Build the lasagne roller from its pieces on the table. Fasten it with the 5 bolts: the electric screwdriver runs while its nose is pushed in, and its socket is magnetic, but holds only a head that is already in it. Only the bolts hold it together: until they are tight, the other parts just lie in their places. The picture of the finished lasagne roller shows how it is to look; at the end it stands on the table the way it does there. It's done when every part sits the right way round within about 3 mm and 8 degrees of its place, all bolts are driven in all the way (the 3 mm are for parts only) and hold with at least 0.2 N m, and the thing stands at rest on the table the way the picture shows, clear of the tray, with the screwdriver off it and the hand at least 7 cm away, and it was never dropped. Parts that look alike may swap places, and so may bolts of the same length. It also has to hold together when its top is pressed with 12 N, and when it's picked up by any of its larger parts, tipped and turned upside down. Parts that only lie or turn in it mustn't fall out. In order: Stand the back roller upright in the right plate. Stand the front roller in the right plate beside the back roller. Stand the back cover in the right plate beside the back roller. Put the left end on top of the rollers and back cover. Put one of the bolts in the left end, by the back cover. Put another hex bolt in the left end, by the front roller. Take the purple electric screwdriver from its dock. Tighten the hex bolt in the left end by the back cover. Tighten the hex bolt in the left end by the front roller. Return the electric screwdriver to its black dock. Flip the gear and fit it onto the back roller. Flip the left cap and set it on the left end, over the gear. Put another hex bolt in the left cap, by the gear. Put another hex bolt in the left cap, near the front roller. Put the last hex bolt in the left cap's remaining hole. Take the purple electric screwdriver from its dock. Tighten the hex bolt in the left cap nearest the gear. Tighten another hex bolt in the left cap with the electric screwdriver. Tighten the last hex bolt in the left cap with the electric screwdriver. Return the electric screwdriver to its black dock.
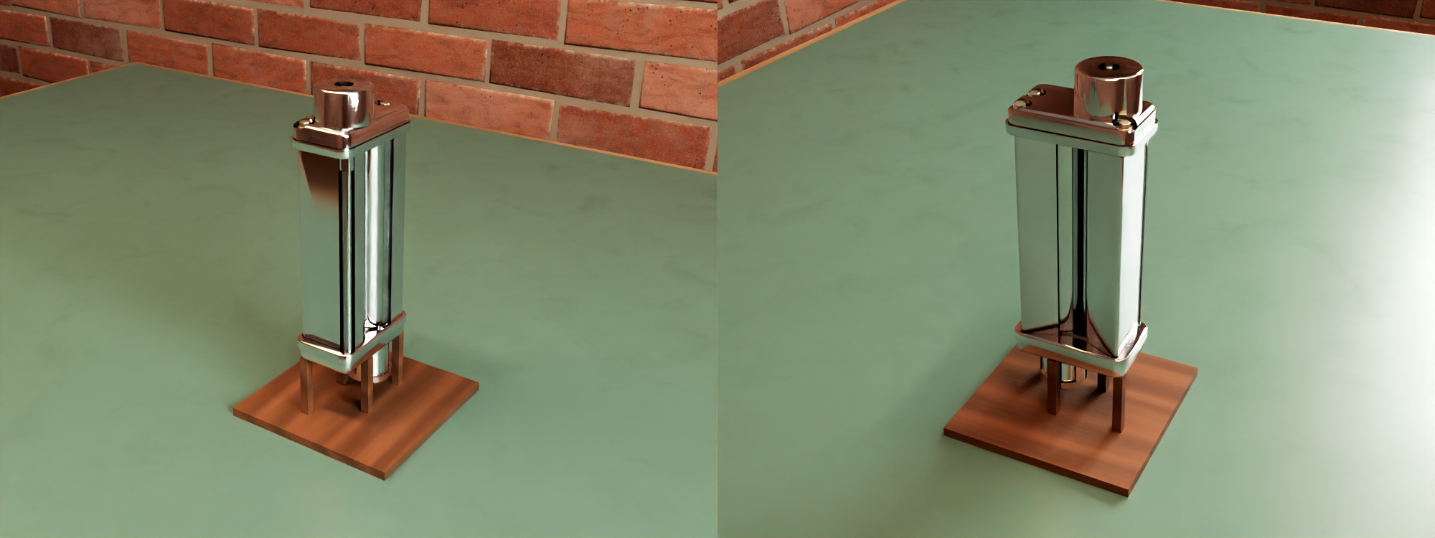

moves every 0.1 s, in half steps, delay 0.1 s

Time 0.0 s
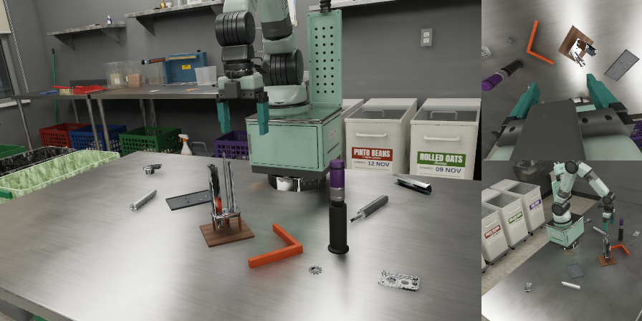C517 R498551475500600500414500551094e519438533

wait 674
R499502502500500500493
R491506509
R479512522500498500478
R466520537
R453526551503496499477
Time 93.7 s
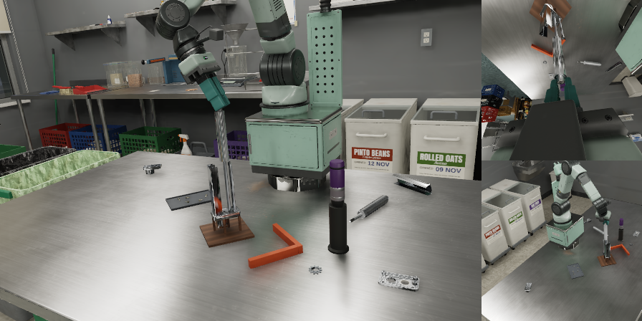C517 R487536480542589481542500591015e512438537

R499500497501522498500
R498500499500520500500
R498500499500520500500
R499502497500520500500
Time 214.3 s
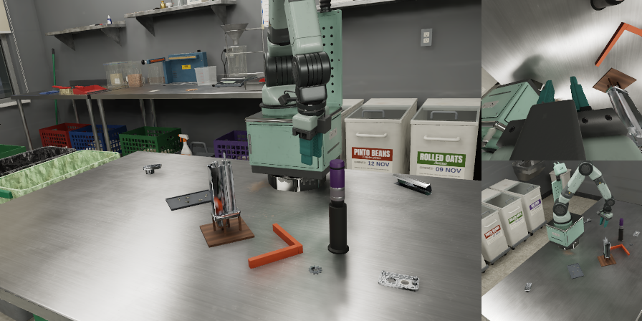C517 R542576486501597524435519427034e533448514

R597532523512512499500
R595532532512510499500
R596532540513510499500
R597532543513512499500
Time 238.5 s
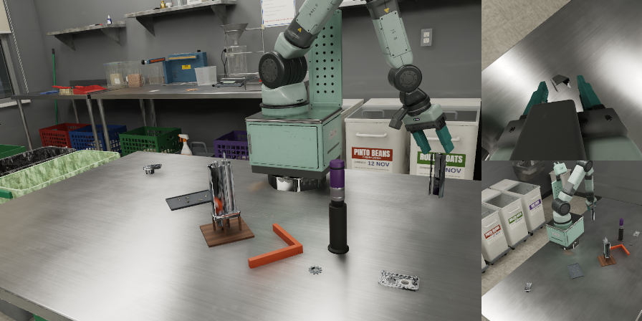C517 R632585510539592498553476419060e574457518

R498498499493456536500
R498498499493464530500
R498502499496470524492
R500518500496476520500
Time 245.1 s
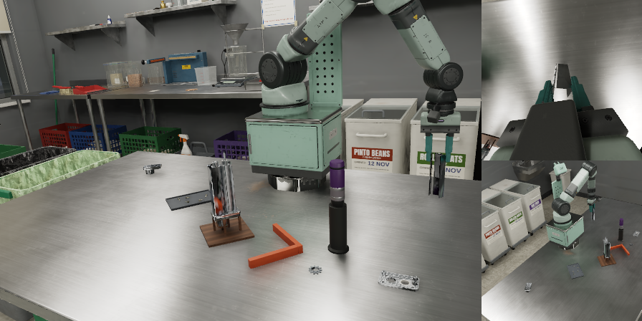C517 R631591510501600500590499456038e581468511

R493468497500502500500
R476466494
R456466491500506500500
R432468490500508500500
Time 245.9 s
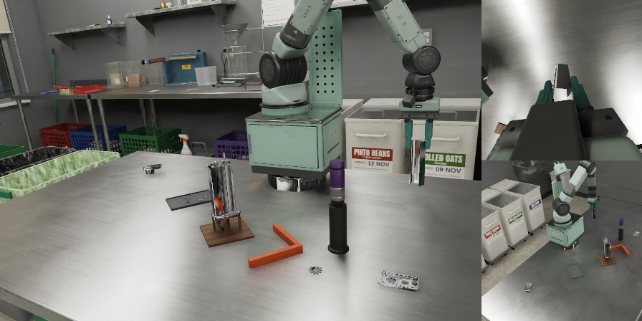C517 R613579506501600500586499449038e564455514

R399460481499512502500
R399464481499510502500
R395464480500512500500
R402464480502512501500
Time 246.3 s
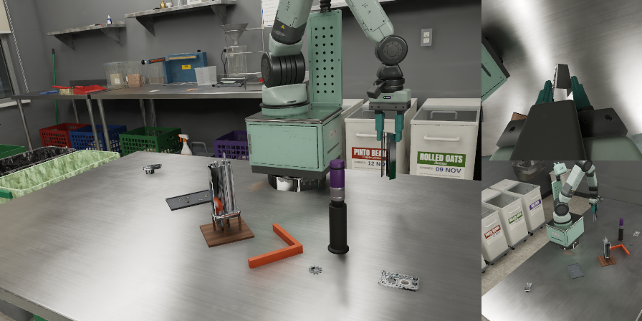C517 R592571502501600499582499442038e547445520

R401464482502512501500
R401466482499512502500
R401466482499512502500
R400464479499510502500
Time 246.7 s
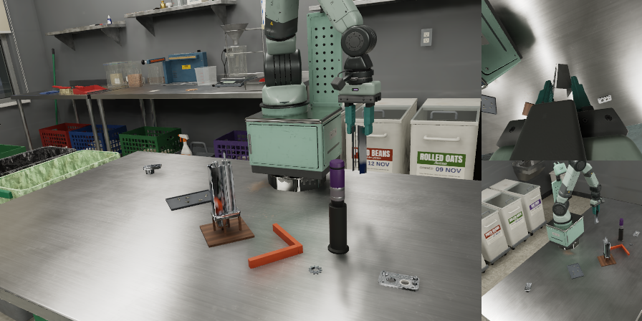C517 R571563498501600500576499435038e533439529

R402464480500510500500
R400462479500512500500
R398462479501512503500
R400462479501512503500
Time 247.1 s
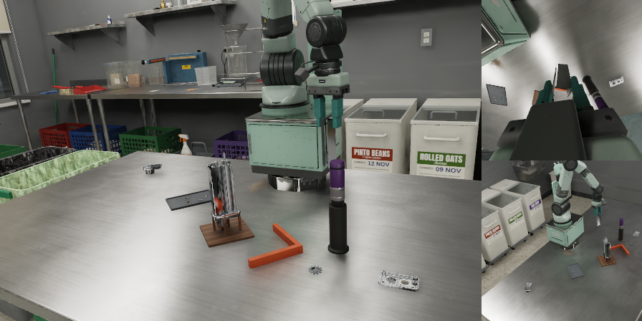C517 R550556494501600500571499429038e526435542

R398462479499512502500
R398462479499512502500
R398462479500512500500
R401464478500512500500
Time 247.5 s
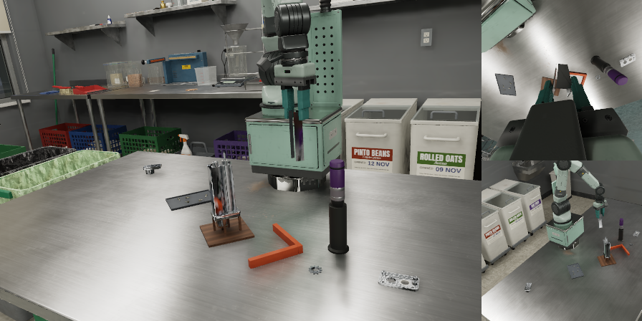C517 R529548490500600500564500423038e525433550

R399462477499510502500
R402464480499510502500
R407464483499510502500
R420468484502510501500
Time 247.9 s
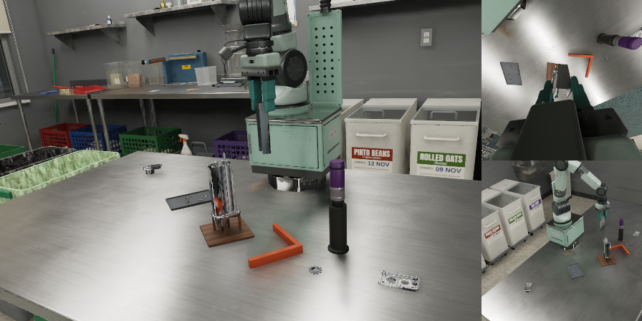C517 R508540486500600499558499419037e521433551

R434478486502508501500
R446496489500506500500
R456510491
R468524492
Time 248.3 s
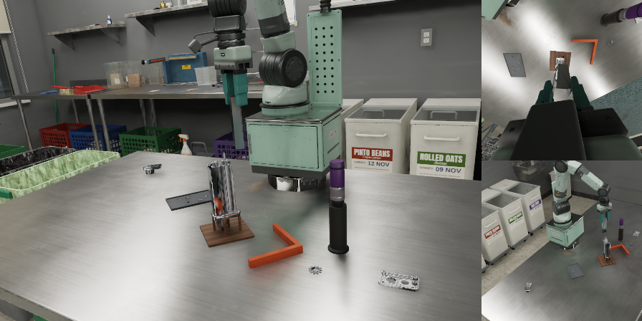C517 R493535483500600500553500415038e515434549

R478528495
R486526496
R491520496
R495516498
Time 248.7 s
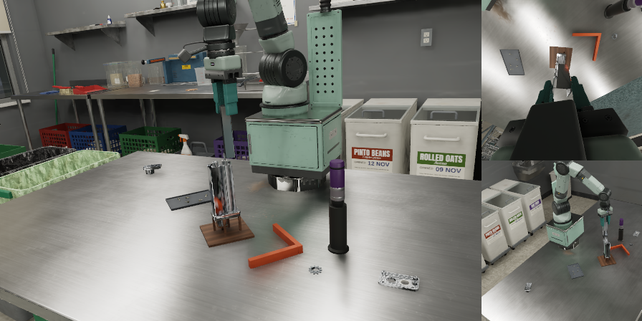C517 R488541482500600500553500415038e510436546

R498512499
hold
hold
hold
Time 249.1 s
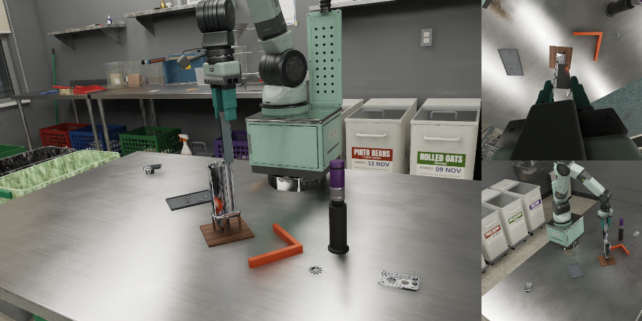C517 R488543481500600500553500415037e508437545

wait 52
R500502500
R498508499
R497508501
R499506502
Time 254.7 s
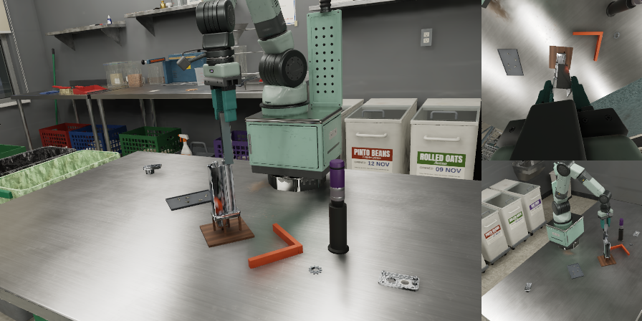C517 R487544481500600500553500415037e508437544

R500502500
hold
R498500499
R500502500
hold
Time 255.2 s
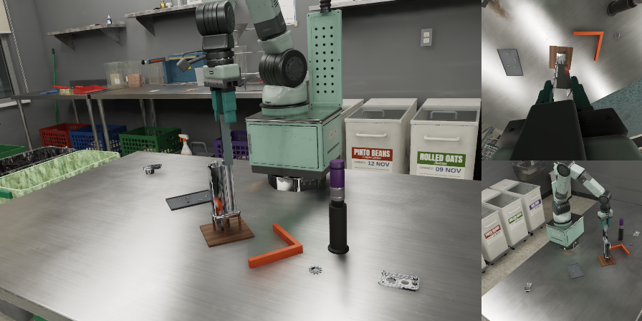C517 R487545481500600500553500415037e508437544

hold
hold
R499502502
hold
R500502500
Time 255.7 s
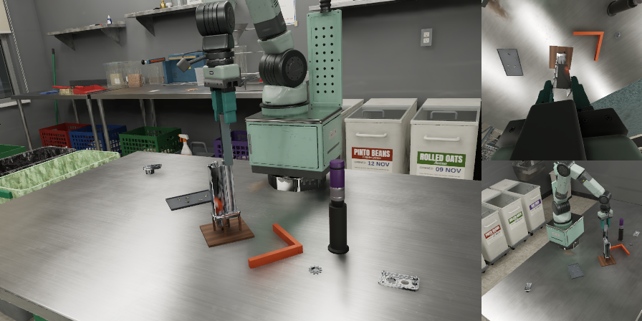C517 R487545482500600499553500415037e508437544

hold
R500504500
R499506502
hold
R500500500
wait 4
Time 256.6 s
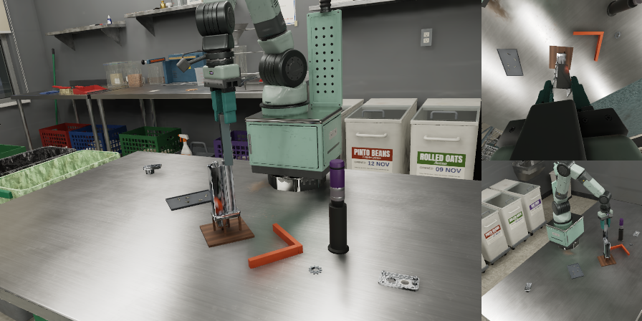C517 R487545481500600500553500415037e507437544

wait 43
R502500501
hold
hold
R499500502500502500500
hold
R498500499
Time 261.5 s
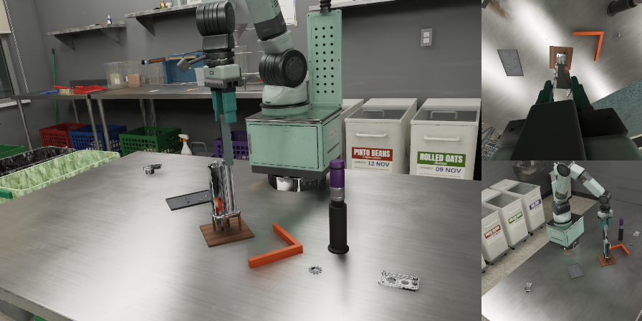C517 R487545482500600500552500415037e508437544

R499500497
R502500496
R503500499
R502502501
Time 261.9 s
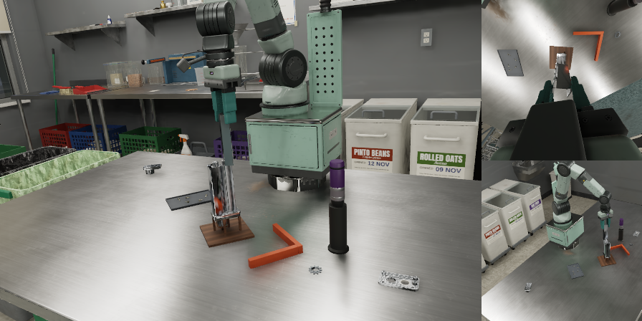C517 R487545481500600500552500415037e507437544

R499502502
hold
hold
R501500498
R501502498
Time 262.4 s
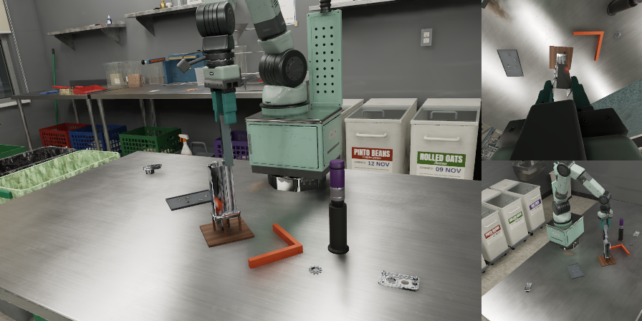C517 R487545482500600499552500415037e507437544

hold
R502504501
hold
R500504500
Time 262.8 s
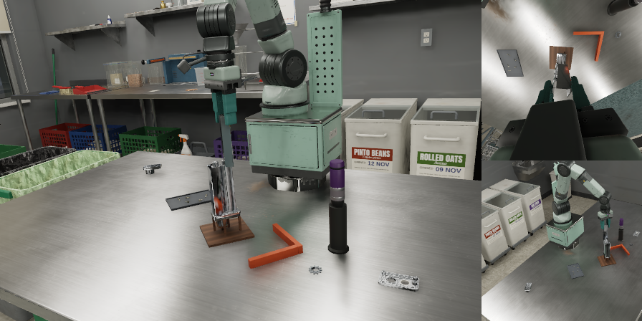C517 R487546482500600500552500415037e507437544

hold
R500504500
R500504500
hold
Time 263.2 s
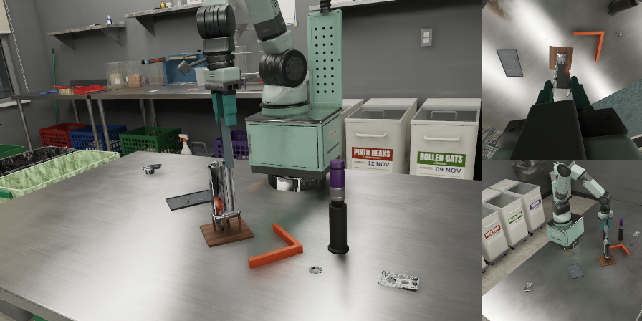C517 R487547482500600500552500415037e507438543

hold
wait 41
R500504500
R500516500
R502528501
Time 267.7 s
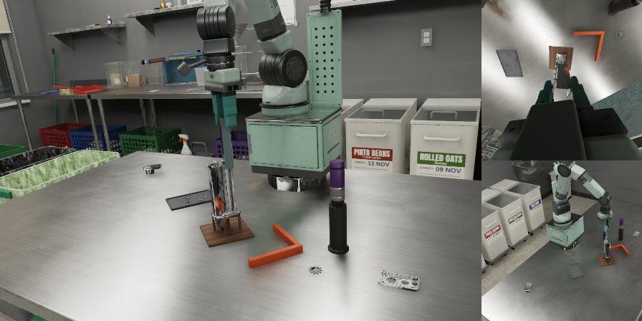C517 R487547482500600500552500415037e507438543

R500540500500498500500
R501546498
R501550498
R503548499
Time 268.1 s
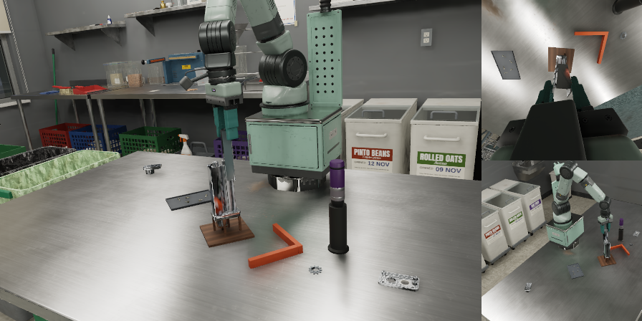C517 R487556482500600500553500415037e503440539

R500550500
R500546500
R502536501
R502524501
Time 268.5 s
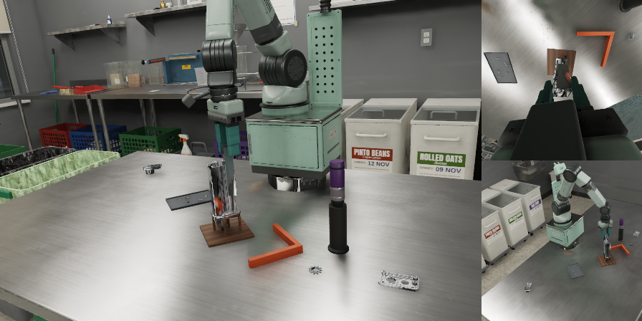C517 R487566482500600500553500415037e498444533

R500512500
hold
hold
hold
hold
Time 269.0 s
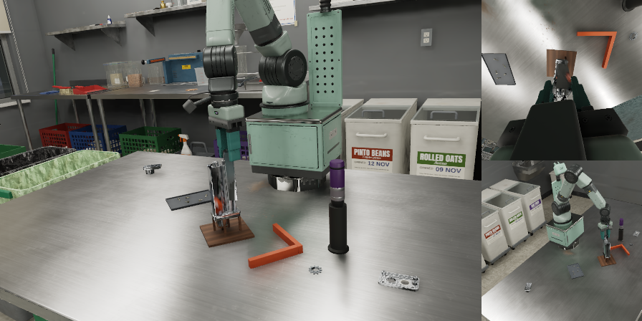C517 R487568482500600500553500415037e497445532

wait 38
R500500500500498500504
R500502500
R500506500
R500508500
R500508500
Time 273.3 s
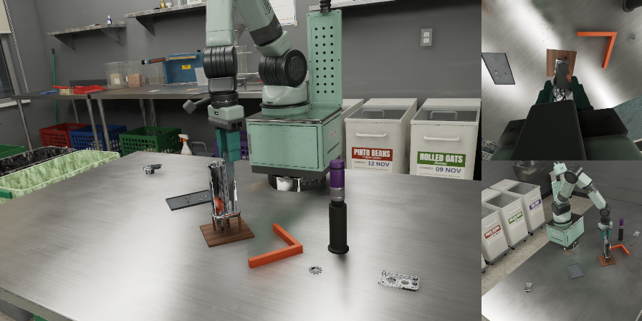C517 R487569482500600500554500416038e497446531

R498508499
R498510499
R498508499
R500508500
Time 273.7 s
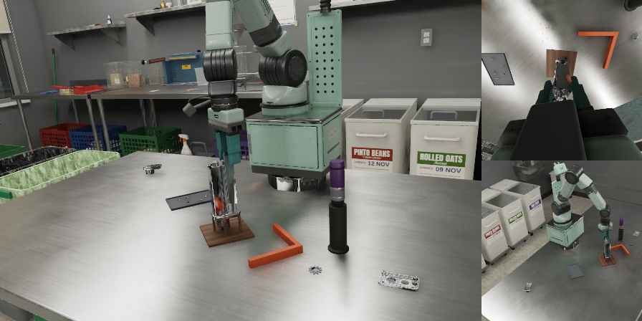C517 R487571482500600500553500416038e496447530

R500508500
R500510500
R500510500500502500500
R500510500
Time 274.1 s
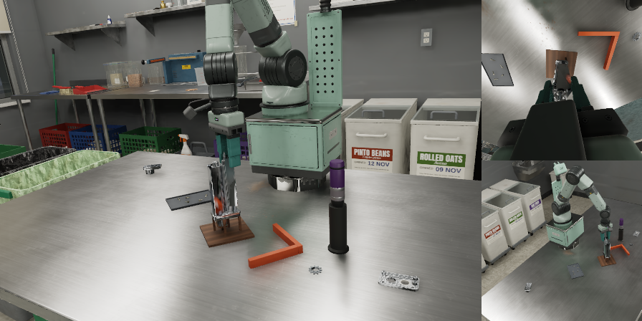C517 R487572482500600500554500416038e495447529

R500508500
R501508498
R501508498
R500508500
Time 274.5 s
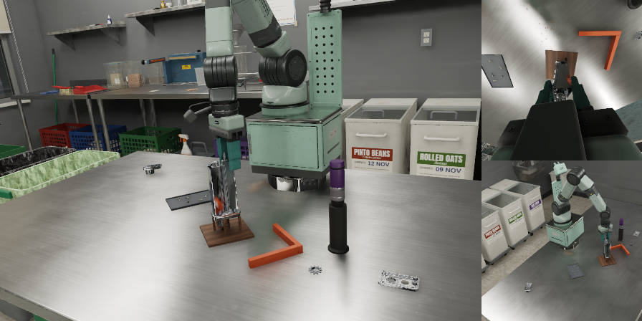C517 R487574482500600500553500415038e495448528

R498506499
R498504499
R500504500
hold
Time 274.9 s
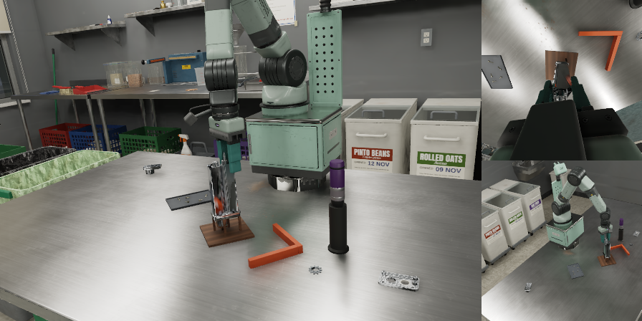C517 R487576482500600500553500415038e494449527

R501504498
hold
R500500500
hold
hold
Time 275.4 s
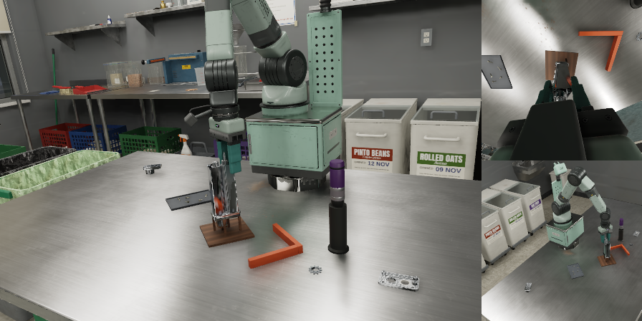C517 R487576482500600500553500415038e494449526

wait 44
R500502500
hold
hold
hold
hold
hold
hold
hold
hold
R500502500497500501500
R500504500
R499504502500500500500
hold
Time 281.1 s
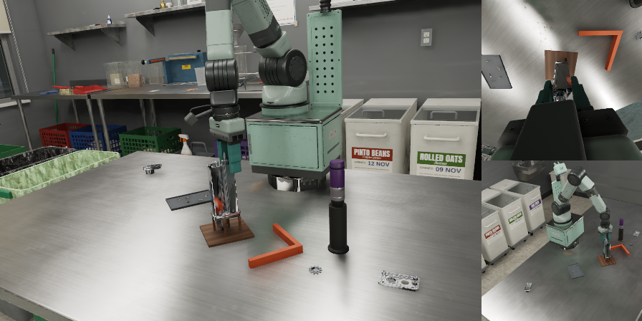C517 R487576482499600499553499415038e495449527

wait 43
R500504500
R500504500500502500500
hold
hold
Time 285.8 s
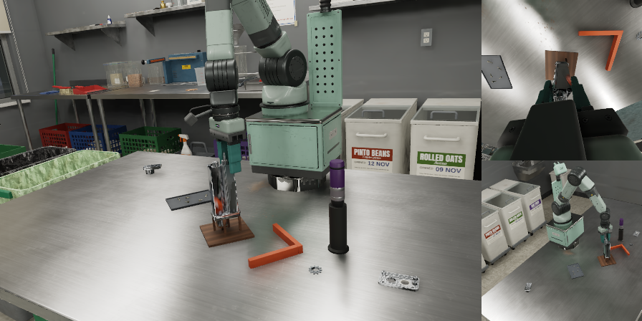C517 R487576482499600499552500415038e495449526

R500504500501500503500
hold
R500504500500500500500
R500504500499500497500
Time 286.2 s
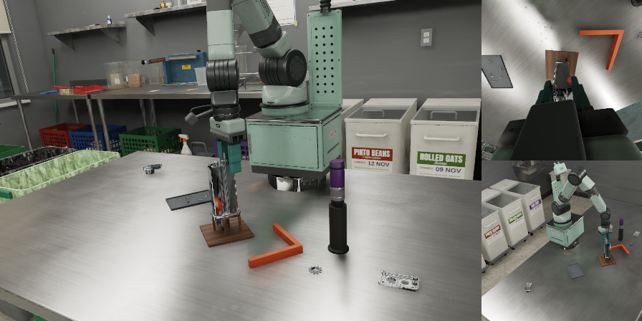C517 R487576482498600500552501415038e495449526

hold
R502504501498500499500
hold
hold
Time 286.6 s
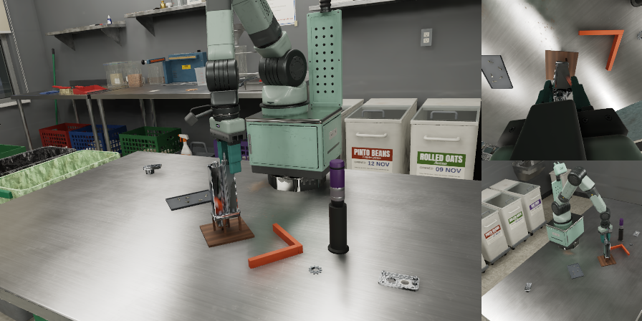C517 R487576482498600499552500415038e495449526

R501506498
hold
hold
hold
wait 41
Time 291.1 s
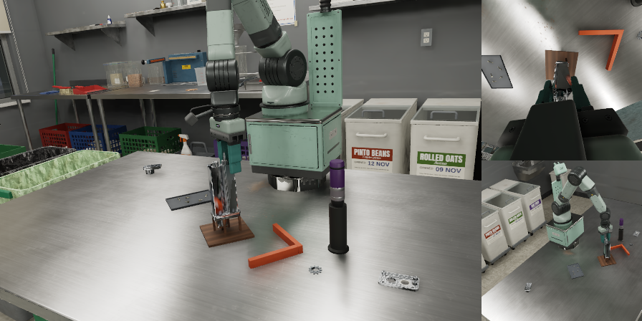C517 R487576482498600499552500415038e495449526

R502504501
hold
R502502501
R502502501497500497500
hold
R503502499
R503502499501500498500
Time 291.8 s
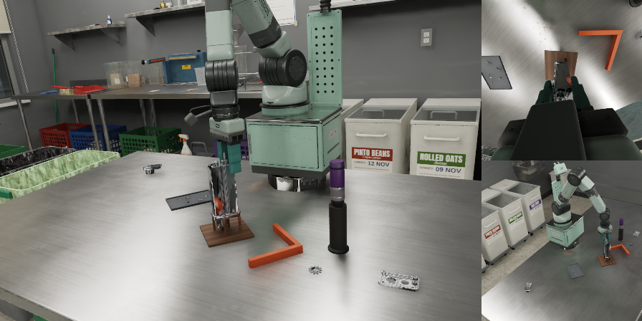C517 R487576482499600498552499415038e495449527

R503502499503500499500
R501502498500500500500
hold
hold
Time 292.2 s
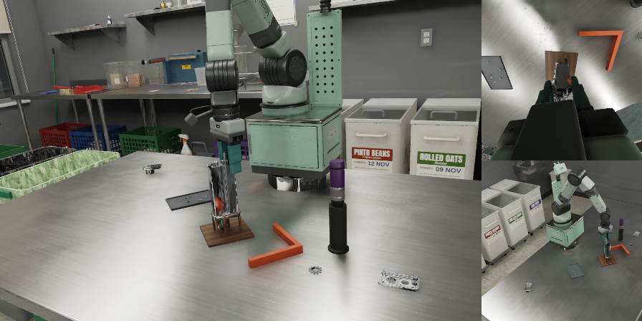C517 R488576482499600499552500415038e495449526

R500502500
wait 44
R500502500498498499515
R500502500498498499509
R500502500500500500500
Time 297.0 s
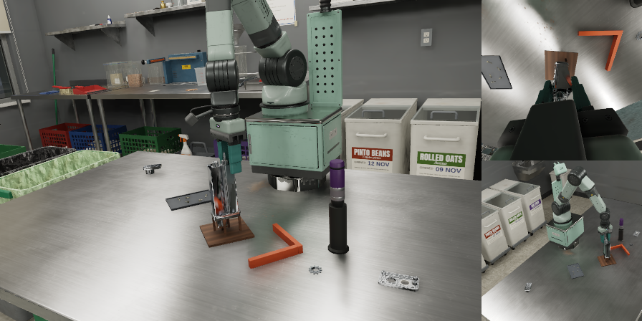C517 R488576482499600499553499415046e495449526

hold
hold
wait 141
R500496500
R500484500
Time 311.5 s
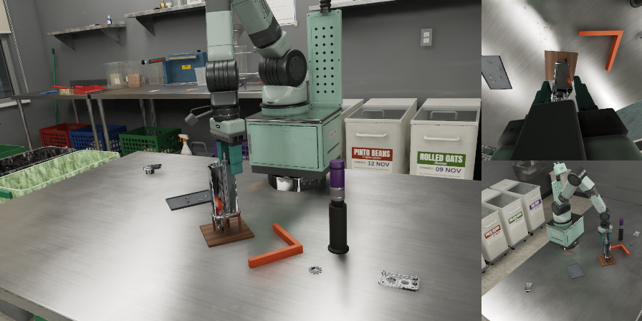C517 R488577482499600499552499415047e495449526

R500468500
R500448500
R501436498
R502436495
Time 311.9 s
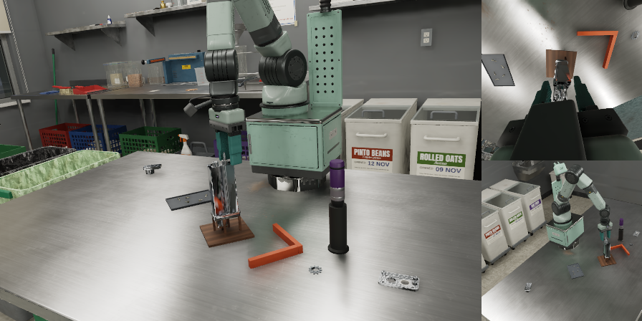C517 R488569482499600499552499415047e497446530

R505448489501504498505
R510468478501508498500
R520482461500514500506
R531494439500522500500
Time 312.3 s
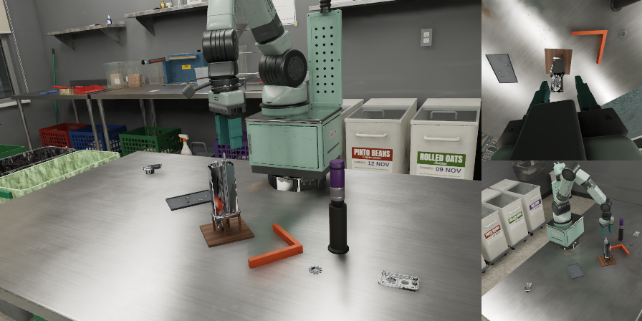C517 R489559478500600499549499413053e500442536

R539500423500526500504
R549504415500530500500
R554506412500532500500
R563504412500532500500
